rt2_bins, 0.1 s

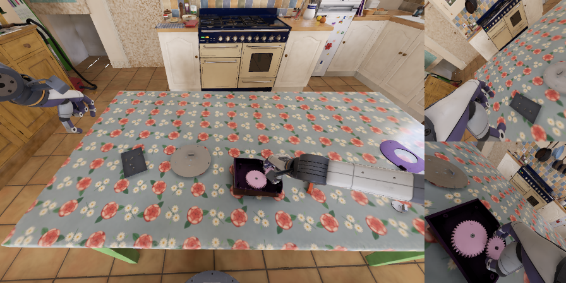R 471 -230 821, 1 -1 -100, 98 20 0, 34, tips 16 23 124, 24 74 125, 6 72 124, -11 43 56, -22 42 51. L 516 387 1052, 0 0 -100, -100 1 0, 41, tips 15 -9 117, 15 -85 118, 6 -44 74, -10 -40 66, -21 -39 59. Base. Camera 129 0 1378, 69 0 -73, 0 -100 0

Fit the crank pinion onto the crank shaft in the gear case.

0 128 128 128 128 128 128 210 128 128 128 127 127 128 128 127 128 128 128 128 128 128 128 128 128 128 128 128 128 146 128 128 128 128 128 128 128 128 128 128 128 128 128 128 128 128 128 128
